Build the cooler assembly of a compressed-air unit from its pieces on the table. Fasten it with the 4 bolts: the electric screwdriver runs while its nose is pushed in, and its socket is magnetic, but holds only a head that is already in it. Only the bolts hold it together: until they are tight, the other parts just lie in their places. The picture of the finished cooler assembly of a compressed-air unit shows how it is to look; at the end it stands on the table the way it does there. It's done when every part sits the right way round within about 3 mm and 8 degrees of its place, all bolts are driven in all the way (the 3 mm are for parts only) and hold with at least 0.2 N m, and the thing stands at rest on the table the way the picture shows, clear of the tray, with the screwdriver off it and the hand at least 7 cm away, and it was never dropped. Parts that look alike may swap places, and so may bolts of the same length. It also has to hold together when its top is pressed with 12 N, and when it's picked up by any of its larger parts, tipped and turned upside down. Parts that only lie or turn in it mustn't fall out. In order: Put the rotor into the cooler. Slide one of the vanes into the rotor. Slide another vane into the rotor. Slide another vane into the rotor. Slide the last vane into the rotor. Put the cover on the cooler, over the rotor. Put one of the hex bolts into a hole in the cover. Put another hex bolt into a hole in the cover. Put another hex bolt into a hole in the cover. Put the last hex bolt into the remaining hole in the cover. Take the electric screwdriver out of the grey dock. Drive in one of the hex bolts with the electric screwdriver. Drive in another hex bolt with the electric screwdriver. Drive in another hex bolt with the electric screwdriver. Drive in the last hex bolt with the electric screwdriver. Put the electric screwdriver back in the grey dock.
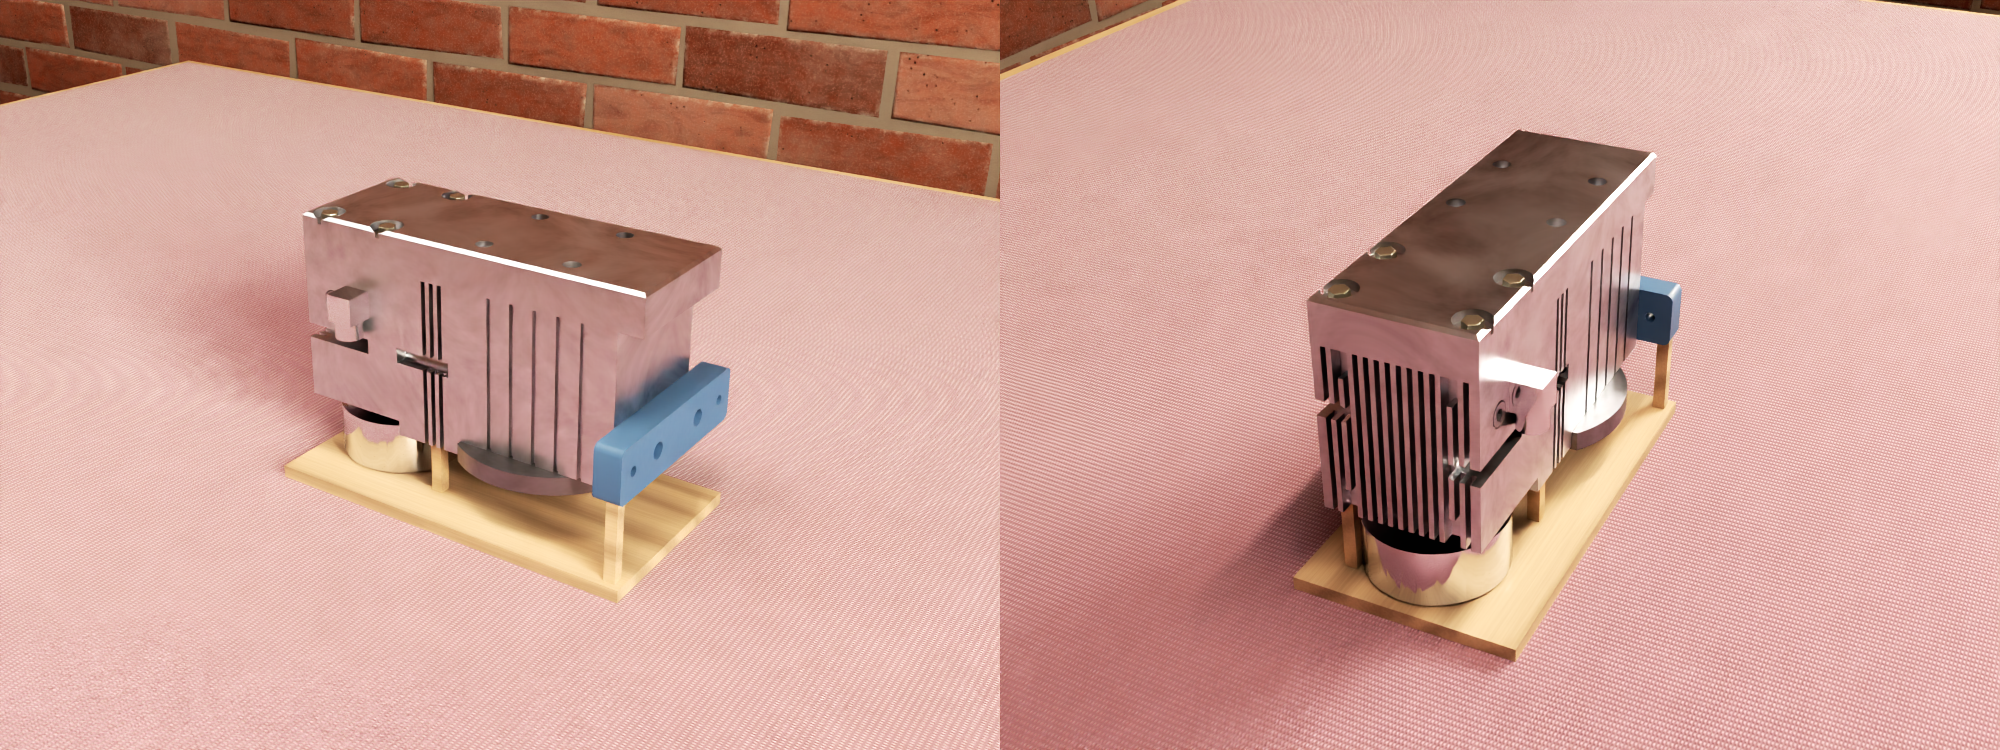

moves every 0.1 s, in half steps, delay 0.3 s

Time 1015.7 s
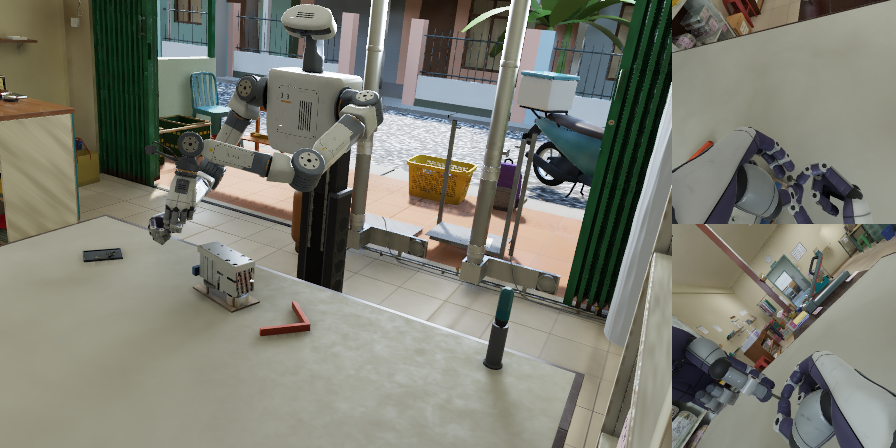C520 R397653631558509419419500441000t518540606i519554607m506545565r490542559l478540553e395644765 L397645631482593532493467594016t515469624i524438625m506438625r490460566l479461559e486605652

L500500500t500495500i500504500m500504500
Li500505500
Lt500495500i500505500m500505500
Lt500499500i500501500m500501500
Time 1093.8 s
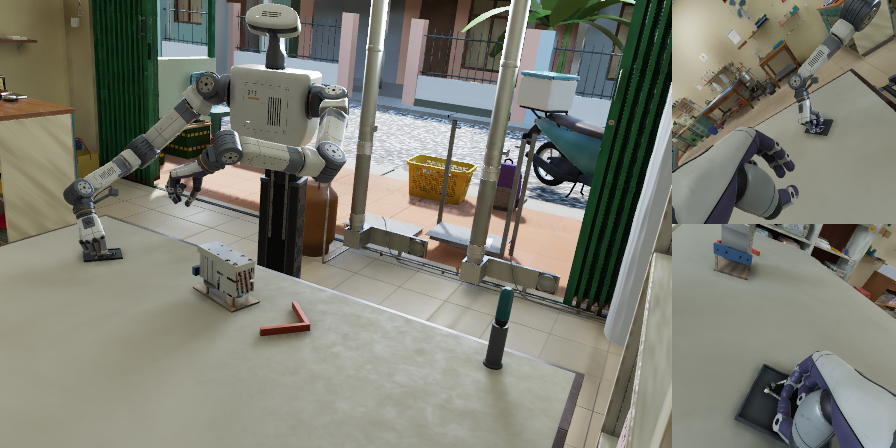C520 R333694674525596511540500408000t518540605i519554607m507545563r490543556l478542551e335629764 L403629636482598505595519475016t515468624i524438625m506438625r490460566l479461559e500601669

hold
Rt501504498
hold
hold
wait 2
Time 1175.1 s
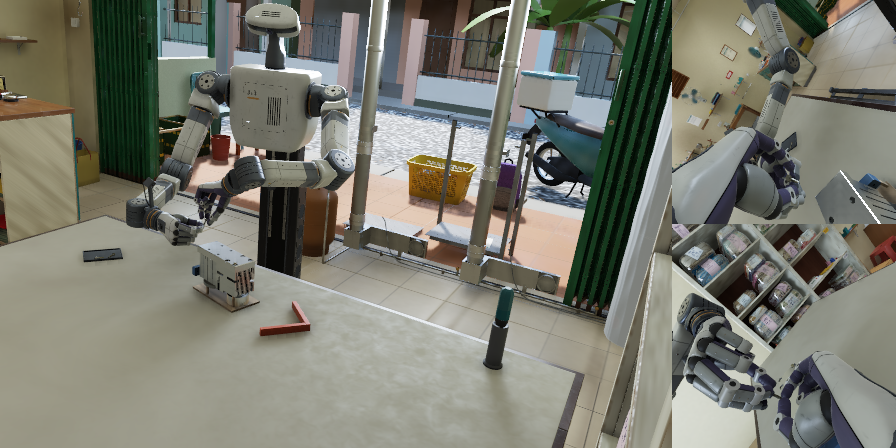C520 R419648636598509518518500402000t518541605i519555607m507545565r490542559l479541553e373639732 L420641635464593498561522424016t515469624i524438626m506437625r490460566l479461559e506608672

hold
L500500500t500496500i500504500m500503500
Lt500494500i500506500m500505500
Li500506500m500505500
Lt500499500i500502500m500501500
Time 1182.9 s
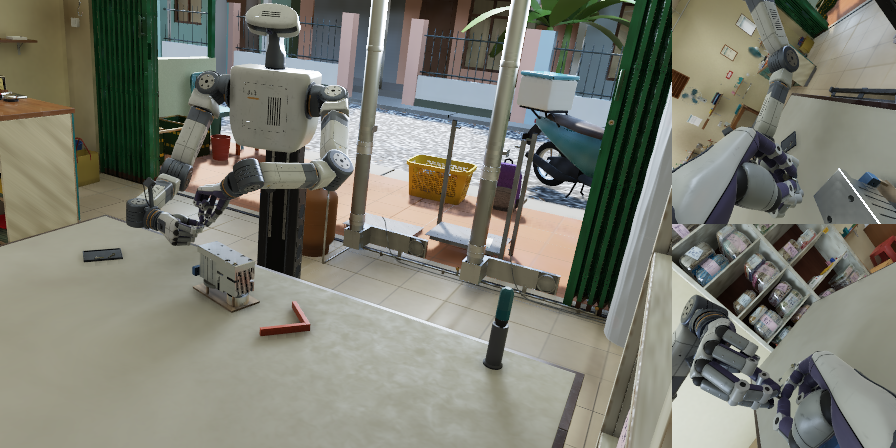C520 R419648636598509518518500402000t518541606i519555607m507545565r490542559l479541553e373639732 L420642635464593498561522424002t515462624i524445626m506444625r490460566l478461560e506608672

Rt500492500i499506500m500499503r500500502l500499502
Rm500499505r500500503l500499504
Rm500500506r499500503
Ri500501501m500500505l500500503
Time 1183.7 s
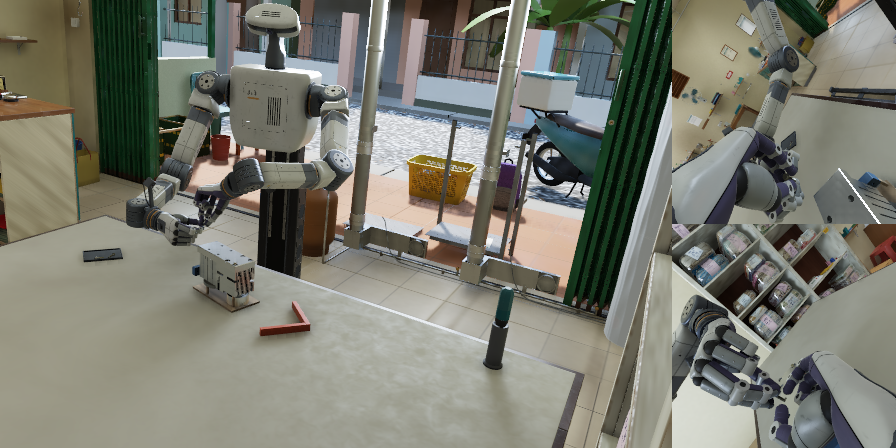C520 R419648636598509518518500402006t518532606i518562608m507544572r490542562l478540557e373639732 L420642635464593498561522424002t515462624i524445626m506445625r490460566l478461560e506608672

R452496494r500499501l500499501
R451496490
R462496491r500499501l501499501
R475498495
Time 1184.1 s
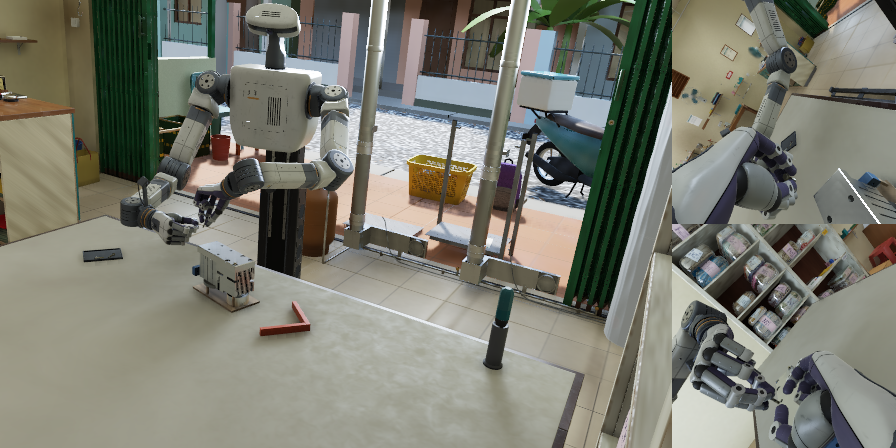C520 R413647635598509518518500402006t518532606i518563608m507544574r490542565l478540559e370637731 L420642635464593497561522424002t515462624i524445626m506445625r490460566l478461560e506608672

R489500499r500499501
hold
hold
hold
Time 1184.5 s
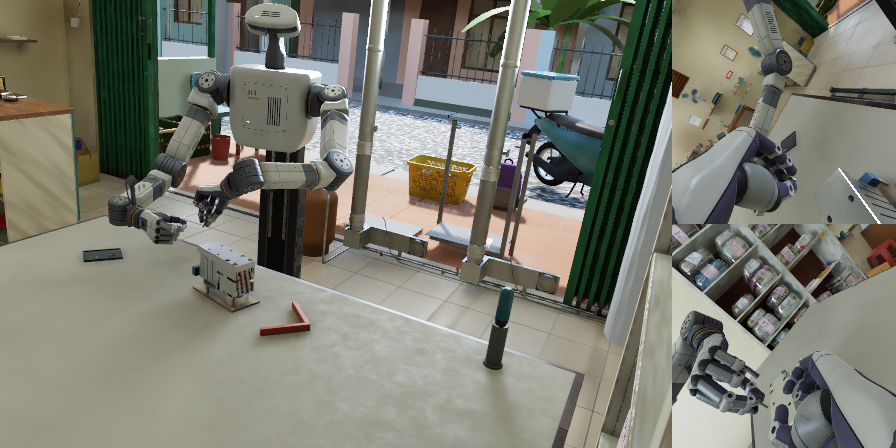C520 R407647634598509518518500402006t518532606i518563608m507544574r490541565l479539560e368635729 L420642635464593498561522424002t515462624i524445626m506445625r490460566l478461560e506608672

hold
R500500500
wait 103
L501500498502498499500
L505498494501492498500
L509498489503486495500
L514498483504480493500
L516498478505474490500
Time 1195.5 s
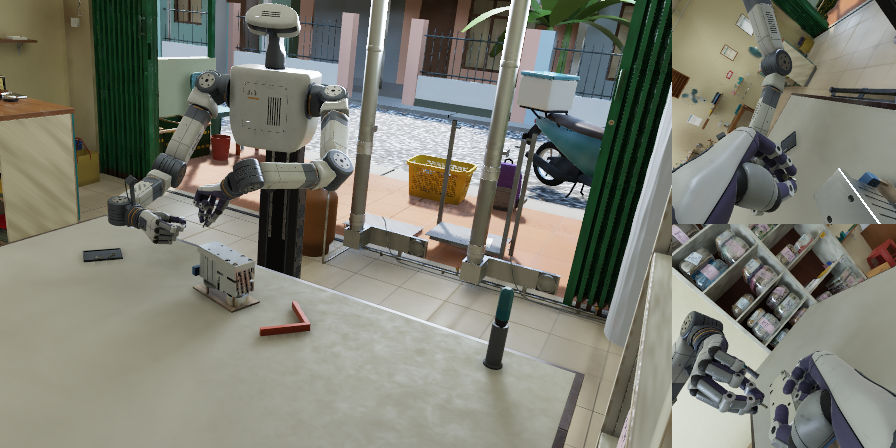C520 R407647634598509518518500402006t518532606i518563608m507544574r490540566l479539560e368635729 L420642634464593498562522425002t515462624i524445626m506445625r490460566l478461560e506608672

L519498473505468490500
L522502470505466490500
L525506467505466488500
L527510466507466488500e522490497
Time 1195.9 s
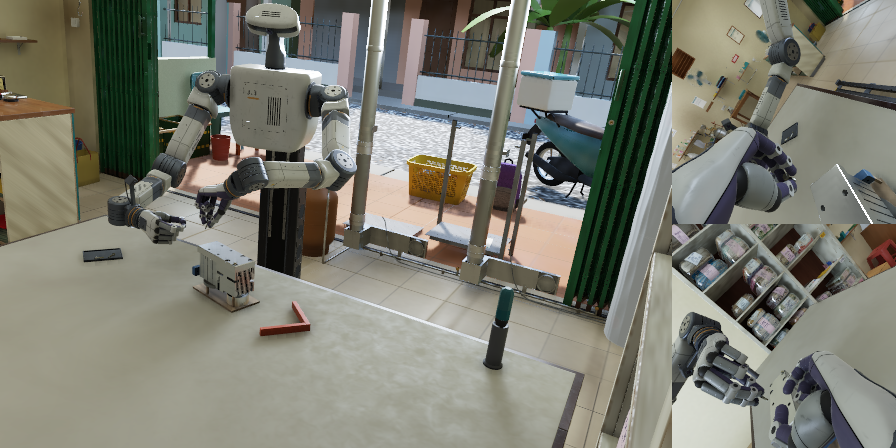C520 R407647634598509518518500402006t518532606i518563608m507544574r490540566l479539560e368635729 L423642631469595496572521434002t515462624i524445626m506445625r490460566l478461560e509608672

L527510466507468488500
L527510465505468488500
L526510463505468488500
L527512465505466490500
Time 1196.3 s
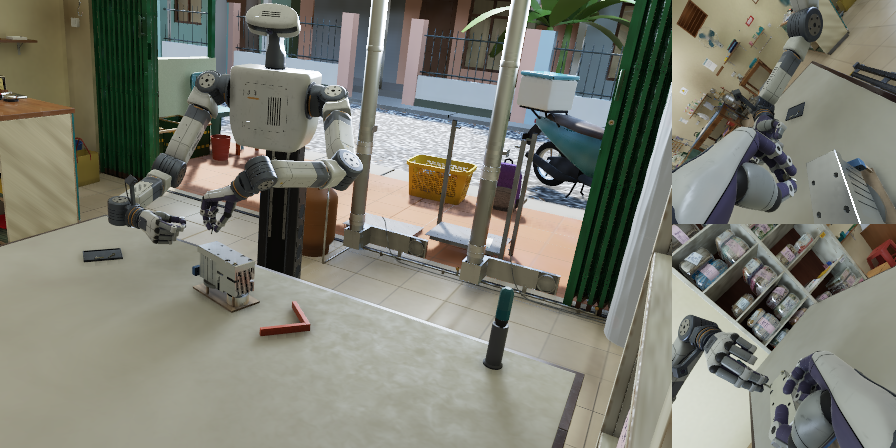C520 R407647634598509518518500402006t518532606i518563608m507544574r490540566l479539560e368635729 L429643624480598494589516457002t515462624i524445626m506445625r490460566l478461560e514606672

L527512466505466490500
L526514469505468490500
L524512470505472490500
L520516475503478491500
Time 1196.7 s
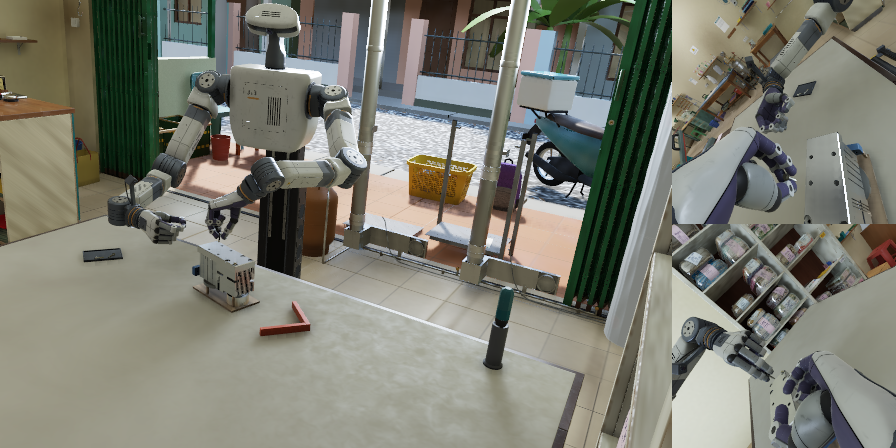C520 R407647634598509518518500402006t518532606i518563608m507544574r490540566l479539560e368635729 L435646617489599494597509480002t515462624i524445626m506445625r490460566l478461560e517605671

L514520483502484493500
L508522491
L503522497499496498500
L500516500
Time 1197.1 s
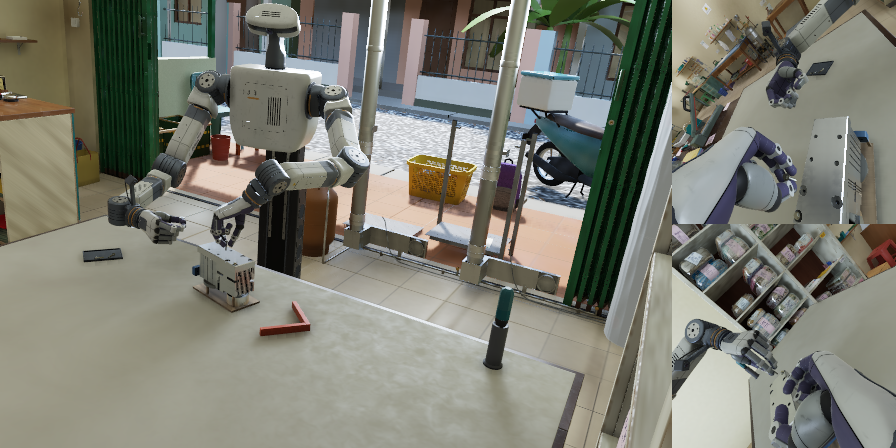C520 R407647634598509518518500402006t518532606i518563608m507544574r490540566l479539560e368635729 L440649611497600496600503498002t515462624i524445626m506445625r490460566l478461560e517604671

L498512501500500500500
hold
L500502500
hold
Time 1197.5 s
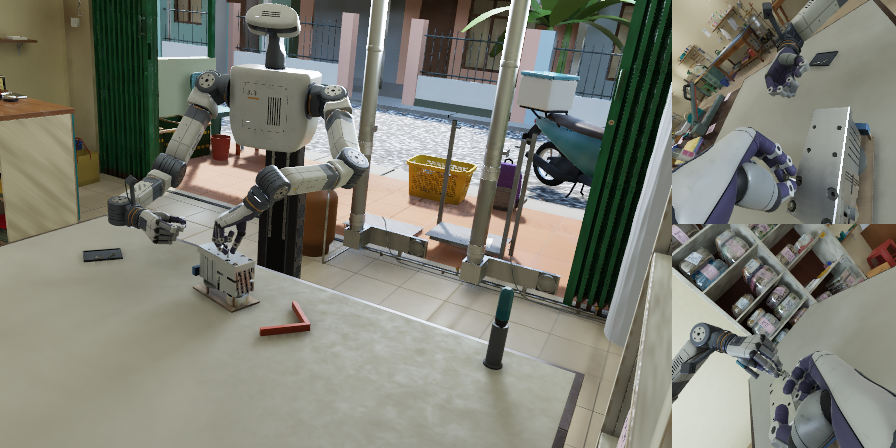C520 R407647634598509518518500402006t518532606i518563608m507544574r490540566l479539560e368635729 L441652610498600496600502501002t515462624i524445626m506445625r490460566l478461560e517605672

hold
hold
hold
hold
hold
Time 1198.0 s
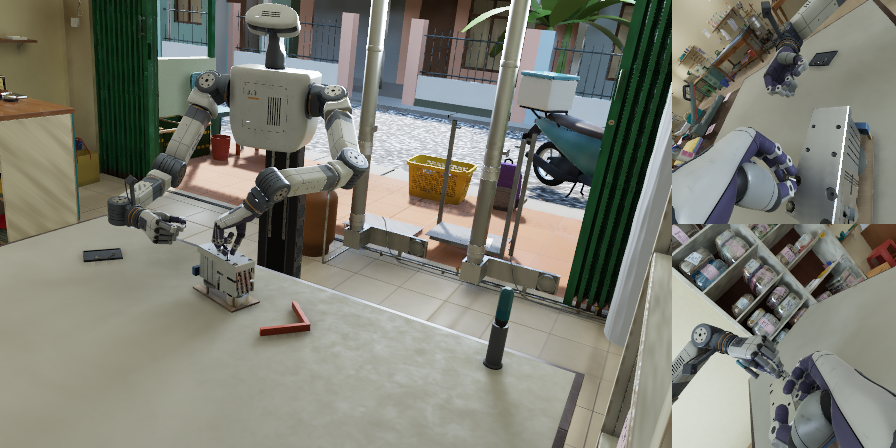C520 R407647634598509518518500402006t518532606i518563608m507544574r490540566l479539560e368635729 L441653610498600496600502501002t515462624i524445626m506445625r490460566l478461560e517606672

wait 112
L500502500
L500506500
L498506501
L498504501
hold
hold
hold
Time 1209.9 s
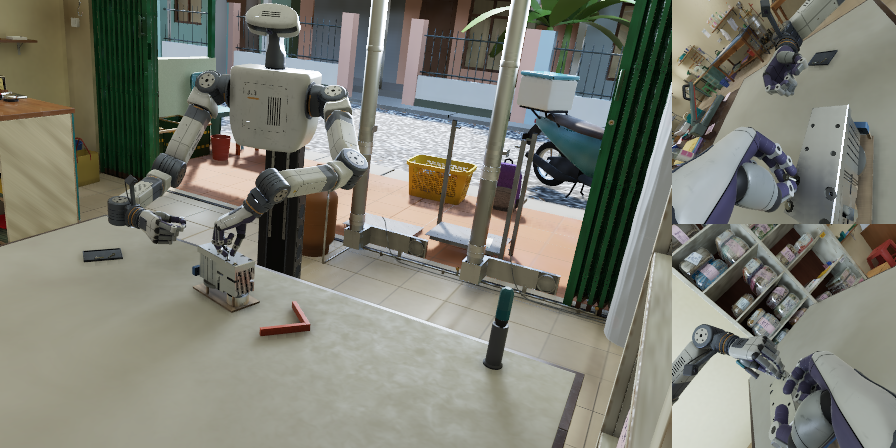C520 R407647634598509518518500402006t518532606i518563608m507544574r490540566l479539560e368635729 L440654610498600496600502501002t515462624i524445626m506445625r490460566l478461560e517606672

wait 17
L501502502
hold
hold
hold
hold
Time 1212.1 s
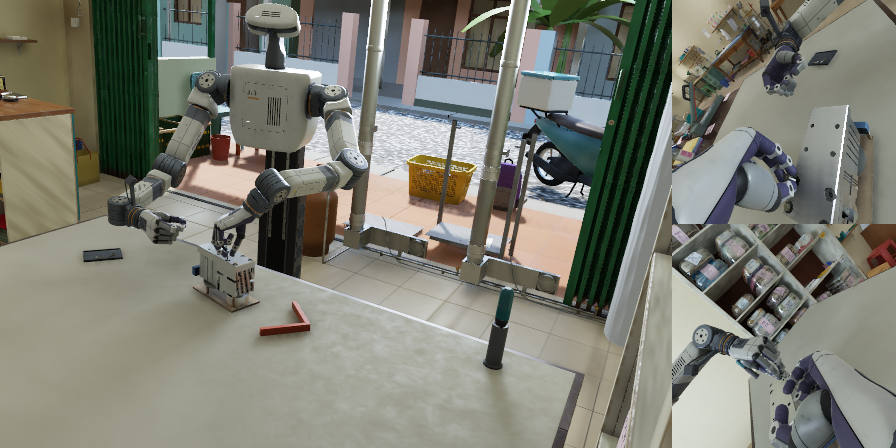C520 R407647634598509518518500402006t518532606i518563608m507544574r490540566l479539560e368635729 L440654611498600496600502501002t515462624i524445626m506445625r490460566l478461560e517606672

hold
hold
hold
hold
hold
hold
hold
hold
hold
hold
hold
hold
hold
hold
hold
hold
hold
hold
hold
L499500498
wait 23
L501500502
L501502502
hold
hold
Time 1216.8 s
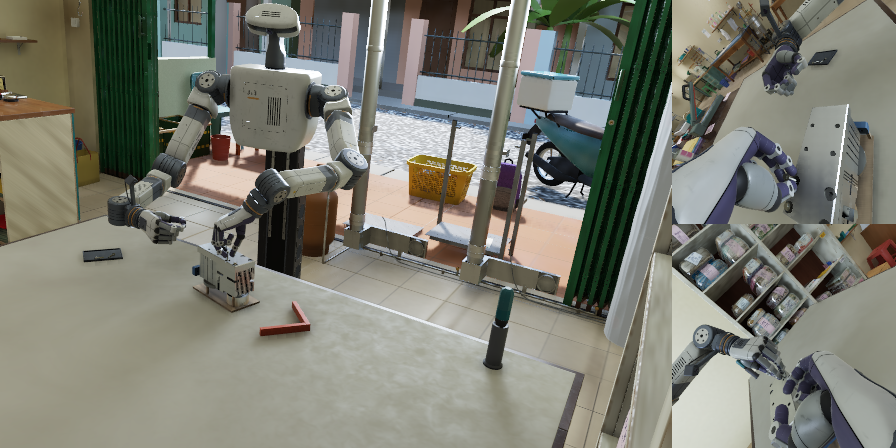C520 R407647634598509518518500402006t518532606i518563608m507544574r490540566l479539560e368635729 L440654610498600496600502501002t515462624i524445626m506445625r490460566l478461560e517606672

hold
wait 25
R500504500 L500504500
R500508500e494506500 L500508500
L500508500
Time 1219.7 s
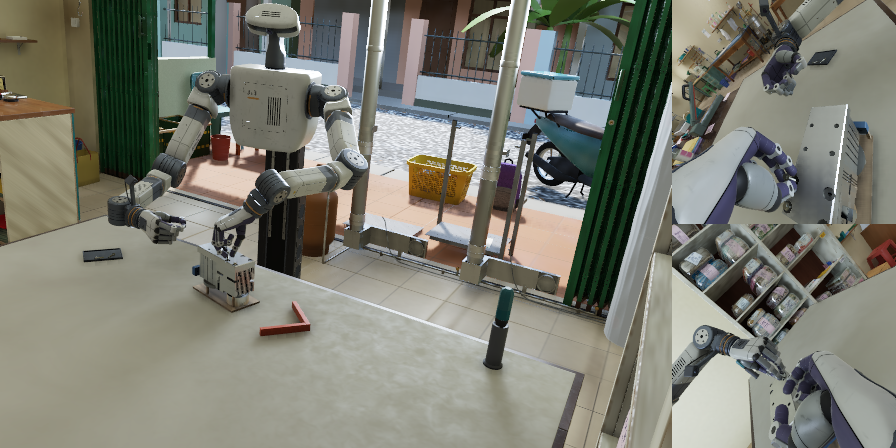C520 R407647634598509518518500402006t518532606i518563608m507544574r490540566l479539560e368635729 L440654611498600496600502501002t515462624i524445626m506445625r490460566l478461560e517606672

hold
R500500500
hold
hold
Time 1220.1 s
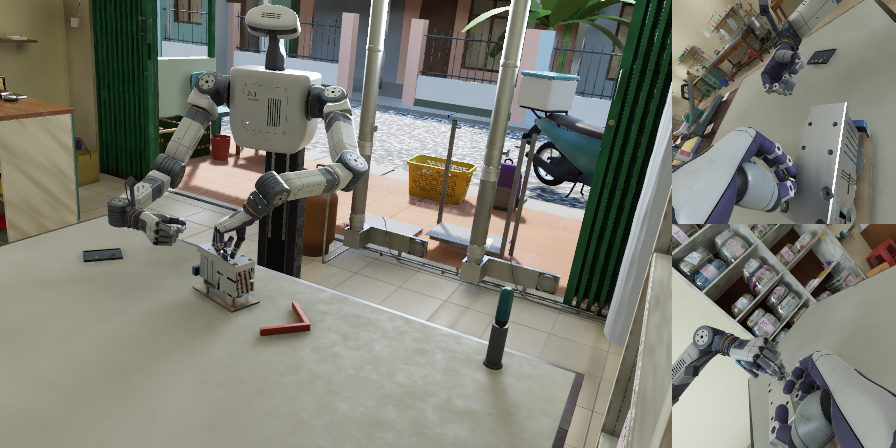C520 R407648633598509518518500402006t518532606i518562608m507544574r490540566l479539560e367636729 L440656611498600496600502501002t515462624i524445626m506445625r490460566l479461560e517608672

hold
hold
hold
hold
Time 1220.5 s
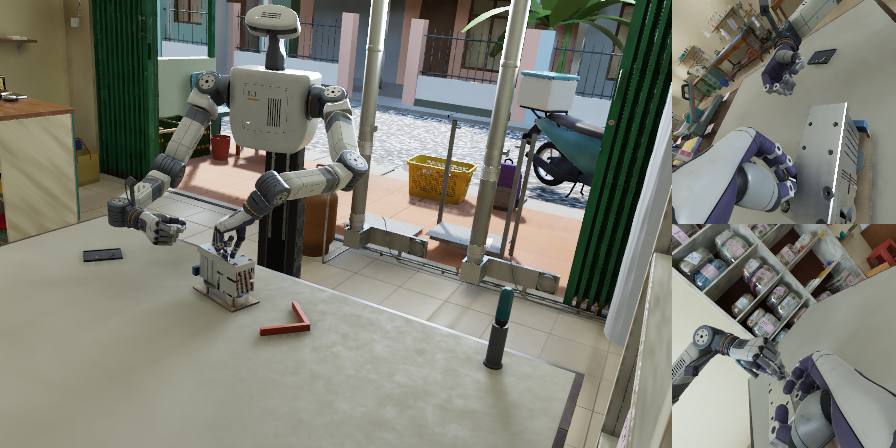C520 R407648634598509518518500402006t518532606i518562608m507544574r490540566l479539560e367635729 L440656611498600496600502501002t515462624i524445626m506445625r490460566l479461560e517607672

hold
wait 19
L500502500
hold
L500504500
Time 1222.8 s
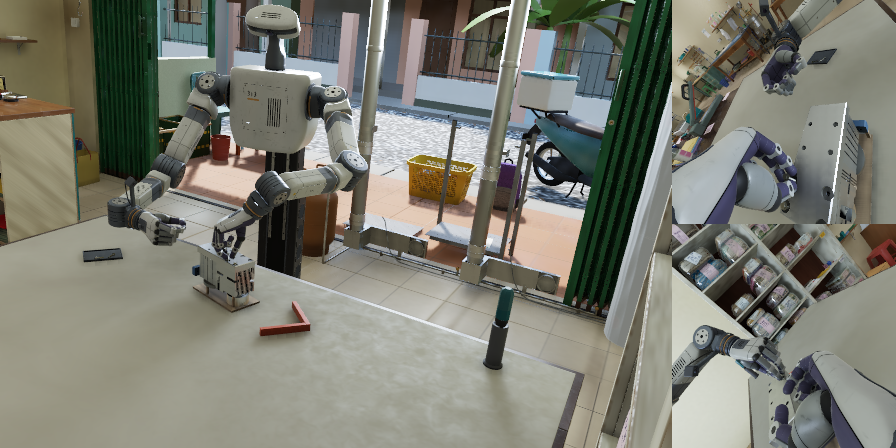C520 R407648634598509518518500402006t518532606i518562608m507544574r490540566l479539560e367635729 L440656611498600496600502501002t515462624i524445626m506445625r490460566l479461560e517607672

L500506500
hold
Lt500501500i500499500m500499500
Lt500507500i500493500m500493500
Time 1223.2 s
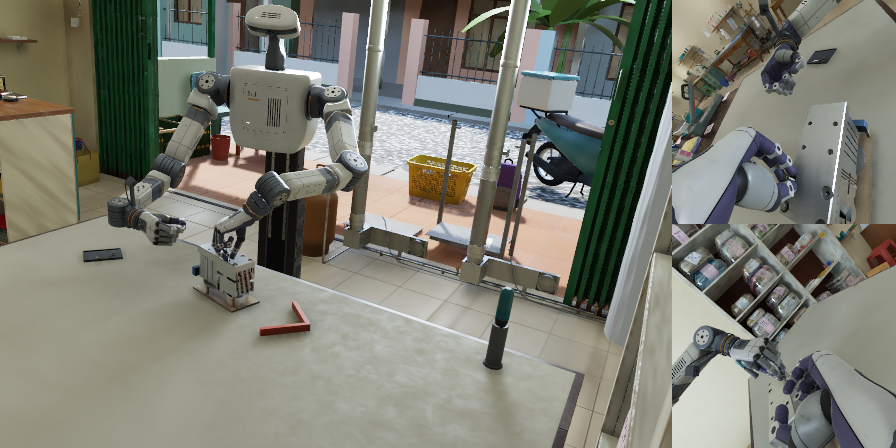C520 R407648634598509518518500402006t518532606i518562608m507544574r490540566l479539560e367635729 L440656611498600496600502501002t515462624i524445626m506445625r490460566l479461560e516608672

hold
hold
hold
hold
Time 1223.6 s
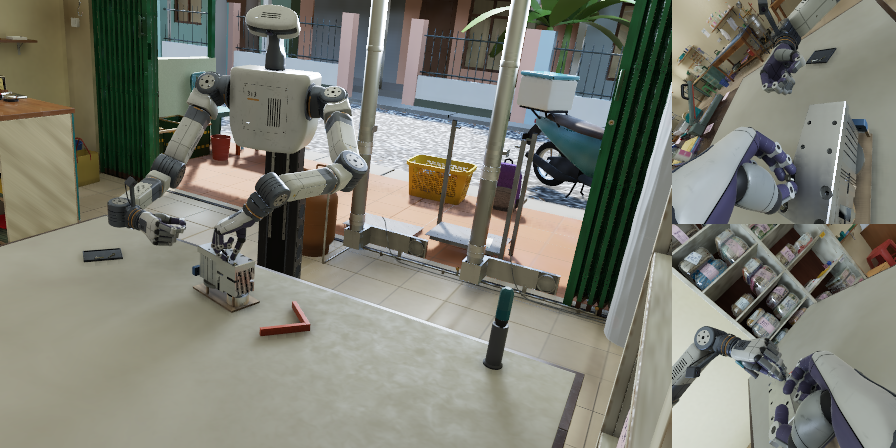C520 R407648634598509518518500402006t518532606i518562608m507544574r490540566l479539560e367635729 L440657611498600496600502501009t515465624i524441626m506441625r490460566l479461560e516608672

hold
hold
hold
L500494500
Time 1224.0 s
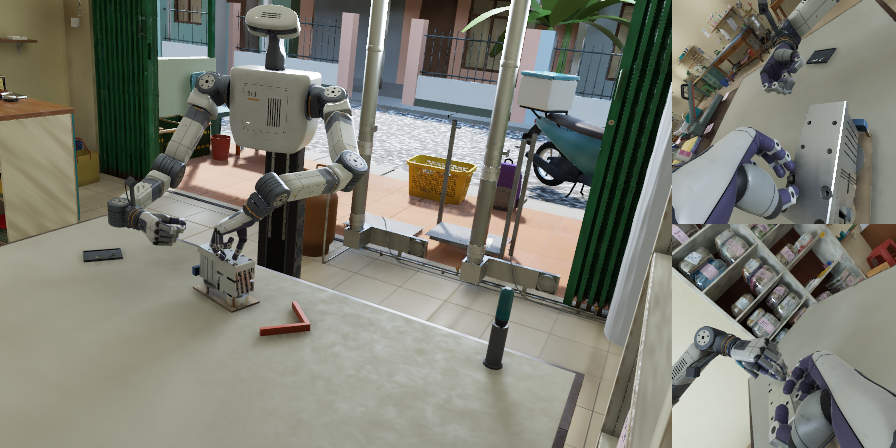C520 R407648634598509518518500402006t518532606i518562608m507544574r490540566l479539560e367635729 L440657611498600496600502501016t515468624i524438626m506438625r490460566l479461560e516608672

L500484500
L498462501
L498440501e511472488
L500446500
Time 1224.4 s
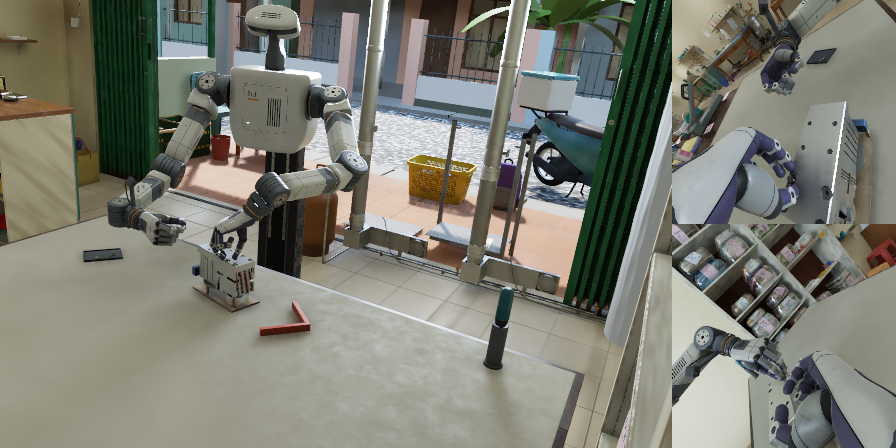C520 R407648634598509518518500402006t518532606i518562608m507544574r490540566l479539560e367635729 L440655611498600496600502501016t515469624i524438626m506438625r490460566l479461560e517607672

L500472500
L500494500
hold
hold
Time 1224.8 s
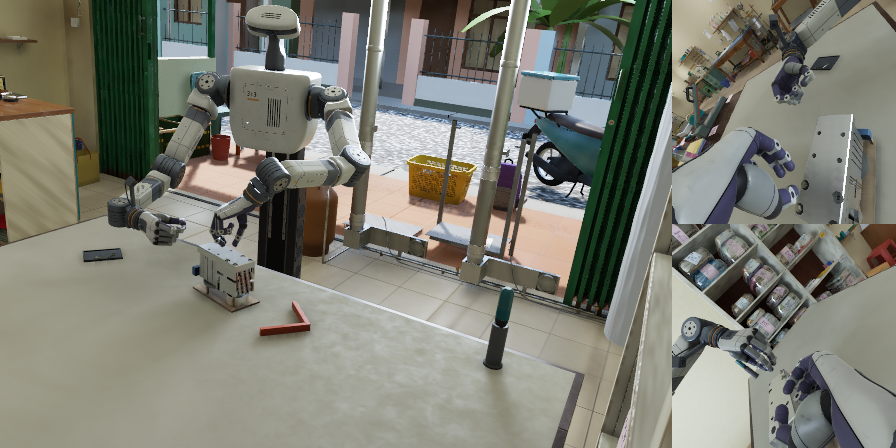C520 R407648634598509518518500402006t518532606i518562608m507544574r490540566l479539560e367636729 L440646611498600496600502501016t515469624i524438626m506438625r490460566l479461560e518603670

hold
hold
hold
hold
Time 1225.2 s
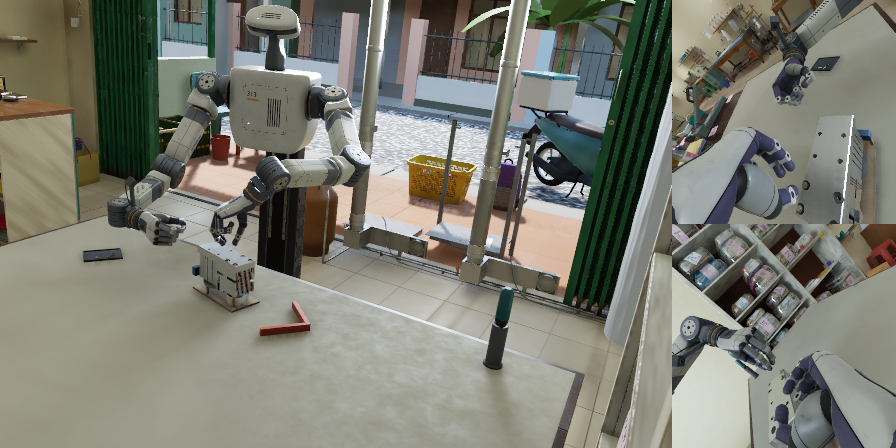C520 R407648634598509518518500402006t518532606i518562608m507544574r490540566l479539560e367636729 L440646611498600496600502501016t515469624i524438626m506438625r490460566l479461560e518603670

hold
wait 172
R500492500
R500474500
R501466502
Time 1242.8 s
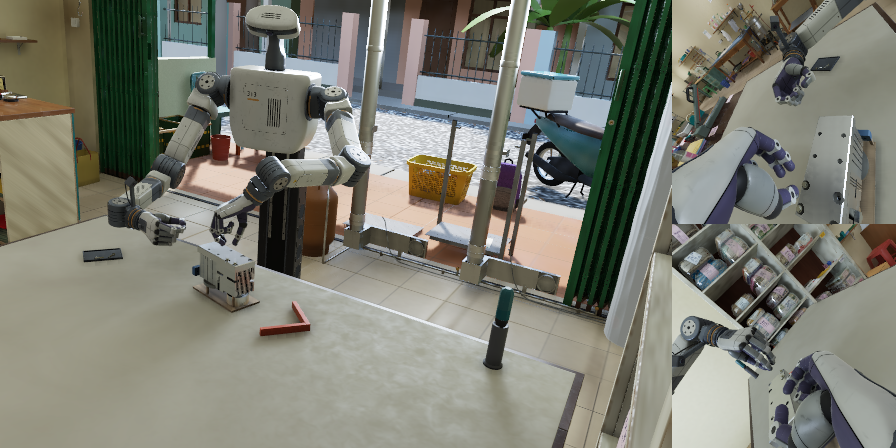C520 R407648634598509518518500402006t518532606i518562608m507544574r490540566l479539560e367636729 L440646611498600496600502501016t515469624i524438626m506438625r490460566l479461560e518603670

hold
R500494500
hold
hold
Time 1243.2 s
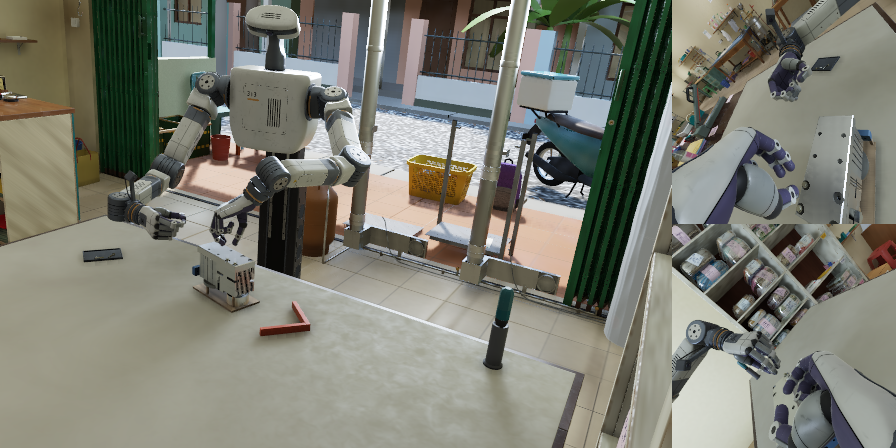C520 R407643634598509518518500402006t518532606i518562608m507544574r490540566l479539560e366636730 L440646611498600496600502501016t515469624i524438626m506438625r490460566l479461560e518603670

hold
hold
hold
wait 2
B500499503
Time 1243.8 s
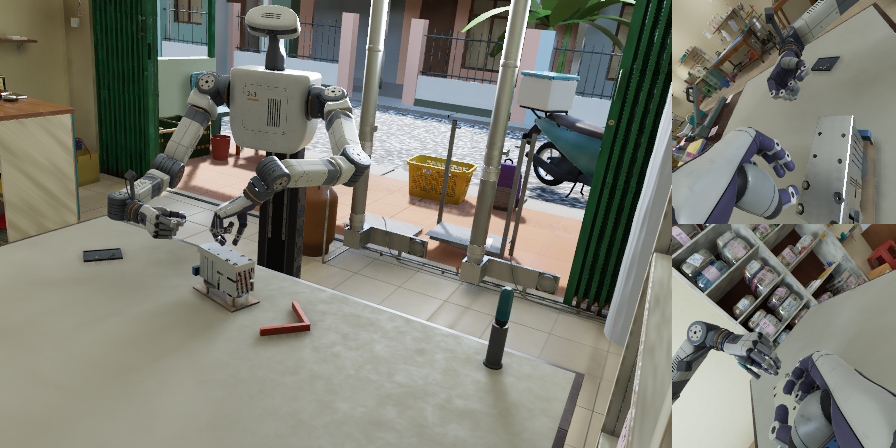C520 R407643634598509518518500402006t518532606i518562608m507544574r490540566l479539560e366636729 L440646611498600496600502501016t515469624i524438626m506438625r490460566l479461560e518603670

B499497515
B498493532
B497489549
B496487559
B495487562
B495488557
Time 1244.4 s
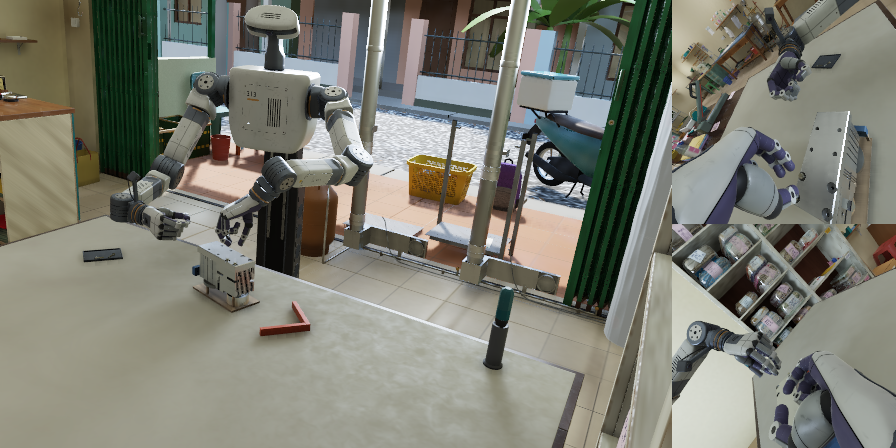C520 R414643632597509524525500403006t518532606i518562608m507544574r490540566l479539560e368636724 L449646611498600496600502507016t515469624i524438626m506438625r490460566l479461560e525603678

B496490547
B497494529
B499498512
hold
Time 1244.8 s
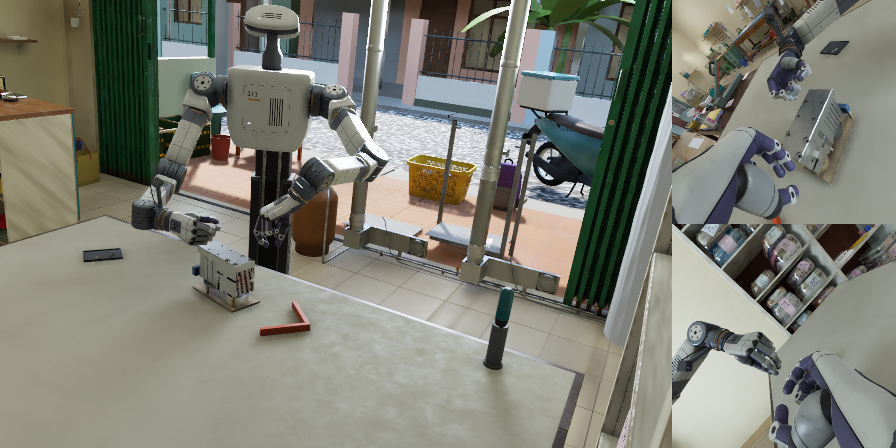C520 R436643631591509541541500409006t518532606i518562608m507544574r490540566l479539560e374636713 L474646616499600496597502524016t515469624i524438626m506438625r490460566l479461560e536603694

hold
hold
hold
hold
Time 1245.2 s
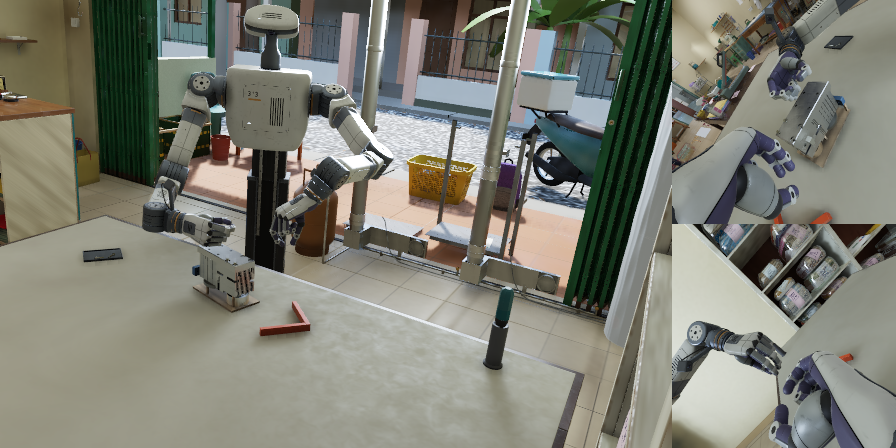C520 R440643631589509544544500410006t518532606i518562608m507544574r490540566l479539560e375636712 L478646618499600496596502528016t515469624i524438626m506438625r490460566l479461560e537603696

hold
hold
hold
hold
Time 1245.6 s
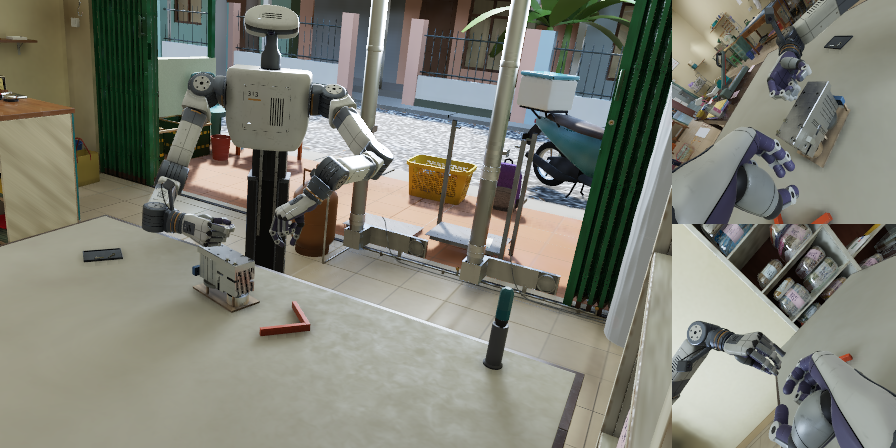C520 R440643631589509544544500410006t518532606i518562608m507544574r490540566l479539560e375636712 L478646618499600496596502528016t515469624i524438626m506438625r490460566l479461560e537603696

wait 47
R498500501 L496498501500502500500
R490500503497496503500 L489496505498506501500
R477498507491494505500 L478494509497510503500
R462498514486490509500 L460490514495518506500
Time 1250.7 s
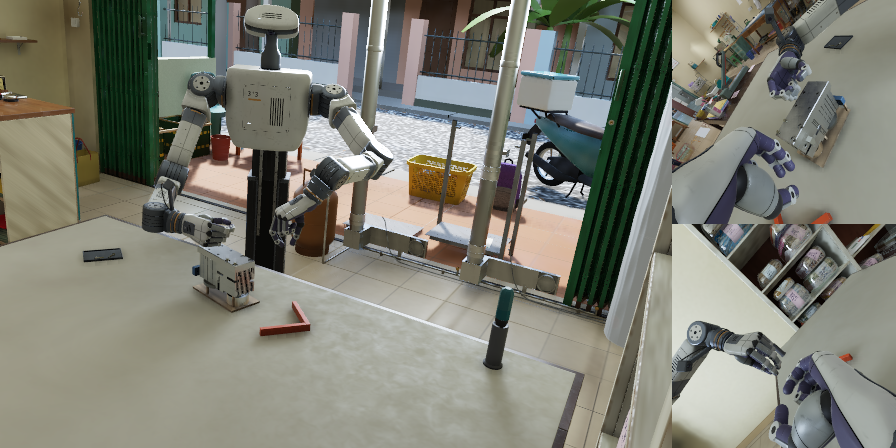C520 R440643631589509544544500410006t518532606i518562608m507544574r490540566l479539560e375636712 L478646618499600496596502528016t515469624i524438626m506438625r490460566l479461560e537603696

R450498522483486512500 L448486520495526506500
R439498527477480513500 L435482526494532506500
R431500527475478514500 L429478528492534507500
R427500529474478516500 L429478528492536509500
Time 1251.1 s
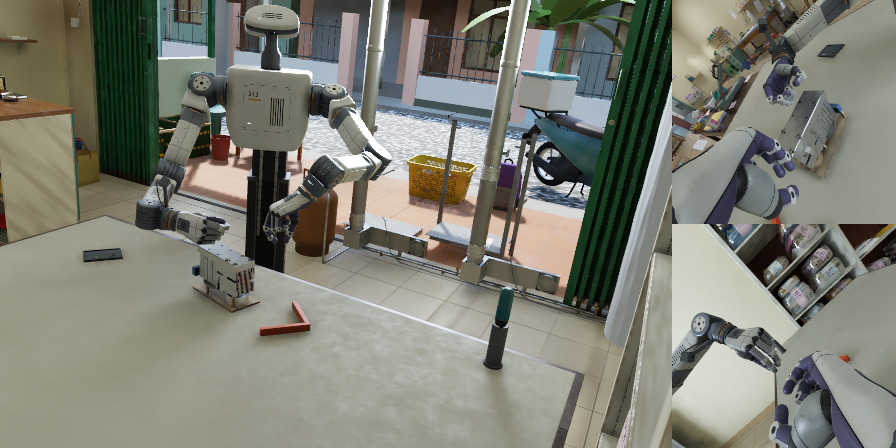C520 R433643634585518549550495414006t518532606i518562608m507544574r490540566l479539560e370634712 L471644620495600493599506515016t515469624i524438626m506438625r490460566l479461560e535604695

R427500529474478516500 L429476526492538509500
R428500531474478516500 L427478527492538509500
R428500531476478516500 L425478527492536509500
R428500531474478516500 L427480529492536509500
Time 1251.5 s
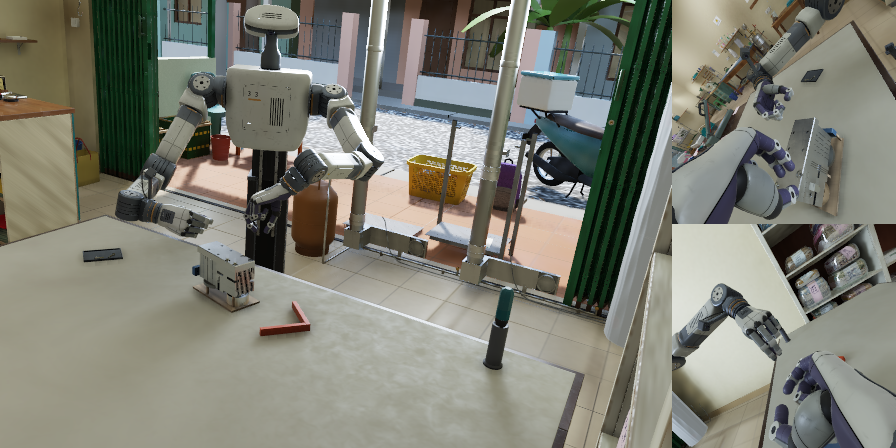C520 R418644640574537556564486424006t518532606i518562608m507544574r490540566l479539560e362631712 L456639626488599490599511489016t515469624i524438626m506438625r490460566l479461560e528604693

R428500531474478516500 L427478529492536507500e453488483
R428500531476478516500 L427478529492536507500
R428498531476478516500 L427478527492536509500
R430498530474478516500 L427480527492536509500
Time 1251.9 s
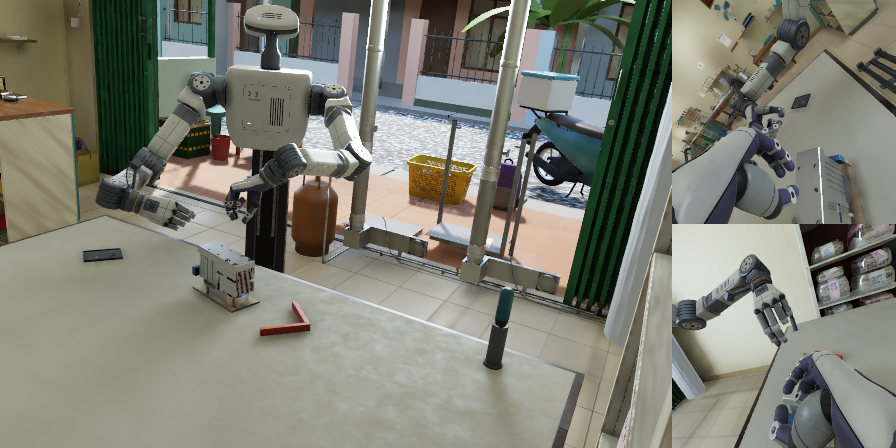C520 R404645646562553557575482436006t518532606i518562608m507544574r490540566l479539560e355628713 L442635631480597488593515466016t515469624i524438626m506438625r490460566l479461560e520604690

R430500530474478516500 L430480524492534507500
R430502530476480516500 L437482521494530506500
R432502531475480514500e455478522 L449486518495526506500
R432502531474478516500e447472527 L464490511497518505500
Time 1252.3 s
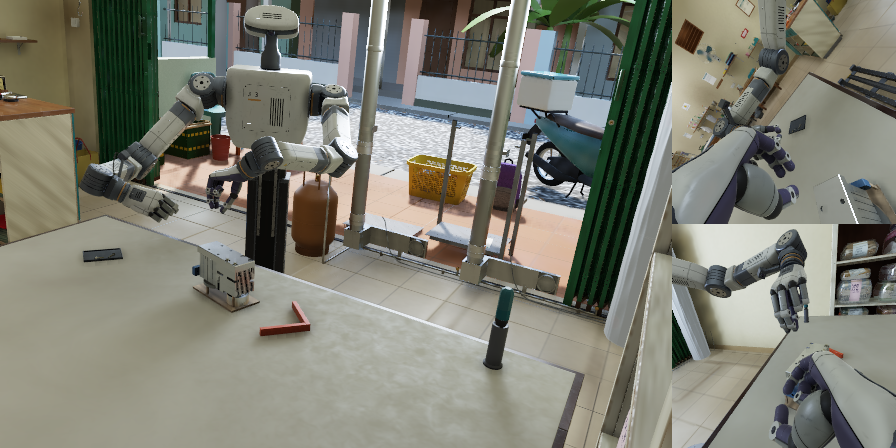C520 R389645652546570554586481452006t518532606i518562608m507544574r490540566l479539560e347625715 L427631636471595488580517443016t515469624i524438626m506438625r490460566l479461560e509601687

R430502532474478516500e444466530 L479496506497512503500
R433500533476478516500 L492498502
R433500533476480516500e452472536
R433506533476480516500e447466539 L500500500
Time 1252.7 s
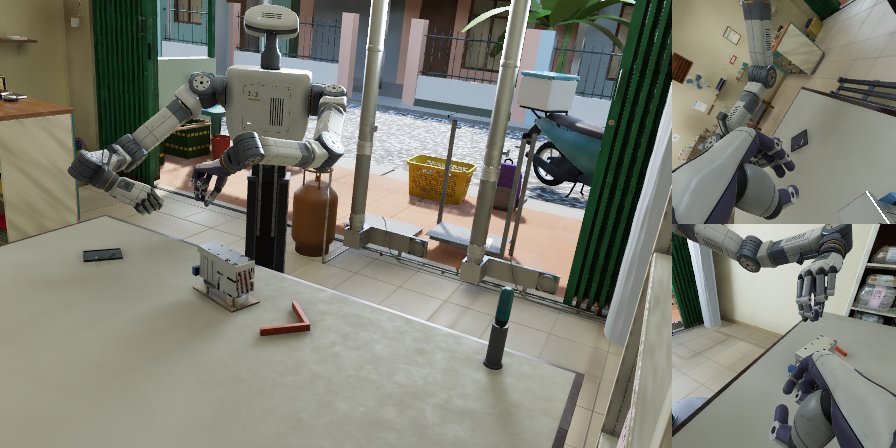C520 R372646659528585544594484471006t518532606i518562608m507544574r490540566l479539560e334619721 L416628640466594491568518429016t515469624i524438626m506438625r490460566l479461560e497598686

R436516530479482513500
R441534526484486509500
R446554523489492505500
R451576519495496504500
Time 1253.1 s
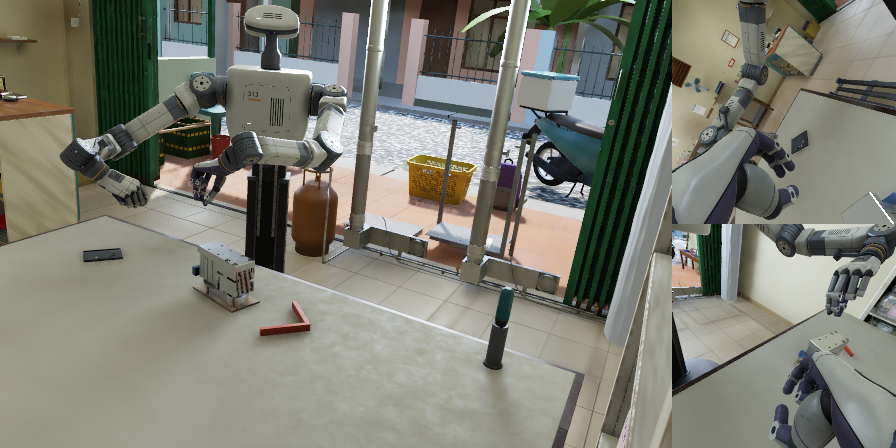C520 R358648665513594531599491487006t518532606i518562608m507544574r490540566l479539560e324613729 L416628640466593490568518429016t515469624i524438626m506438625r490460566l479461560e497598686

R455588516
R459594515
R462588514
R467580514
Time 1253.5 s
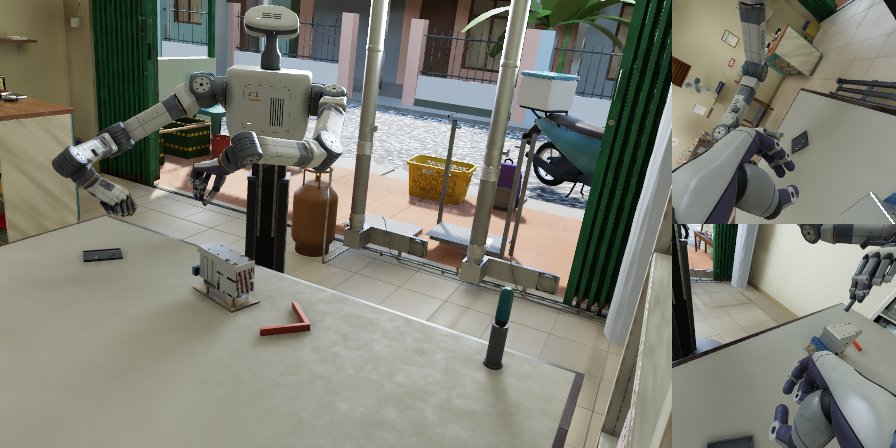C520 R348660668509596527599493491006t518532606i518562608m507544574r490540566l479539560e322613734 L416628640466593490568518429016t515469624i524438626m506438625r490460566l479461560e497598686

R474566512
R481546508
R489528505
R494514502
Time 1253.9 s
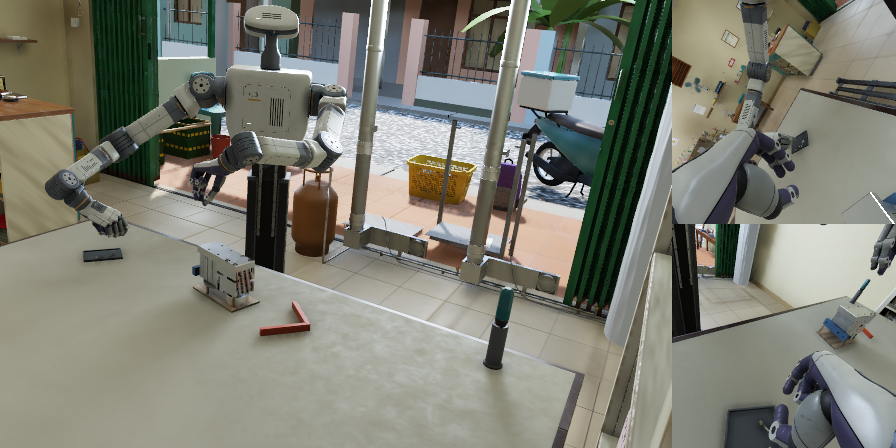C520 R340679672510596527599493491006t518532606i518562608m507544574r490540566l479539560e326618734 L416628640466593490568518429016t515469624i524438626m506438625r490460566l479461560e497598686

hold
hold
hold
hold
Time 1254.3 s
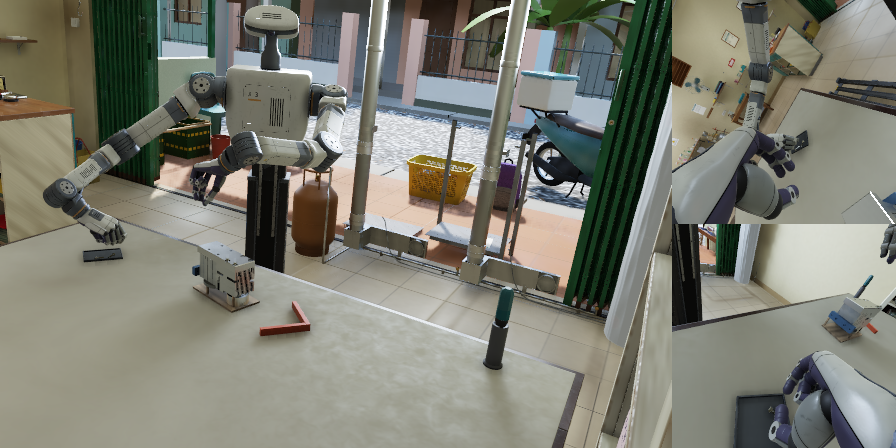C520 R339683672509596527599493491006t518532606i518562608m507544574r490540566l479539560e327619733 L416628640466593490568518429016t515469624i524438626m506438625r490460566l479461560e497598686

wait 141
Rt499501501i500498500
R500504500t499502500i500498499l500500499
R502510499t500504499i501495498m500500498r500500498l500500498
R501520498t500501500i500499500m499500500r500500499l500500499
R499528498500502500500t500499501i500501501m500500501r500500501l500500501
R499530498l500500501
